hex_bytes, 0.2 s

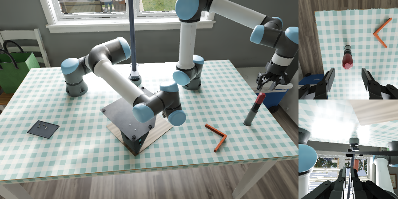R 54 695 809, -26 30 92, -95 6 -29, 8. L 601 598 756, -1 100 1, -100 -1 -6, 60. Camera 1638, 1 67 74, 100 -1 0

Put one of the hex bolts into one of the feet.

81280D7F680A7E07E9EAF8008008008008008004BA
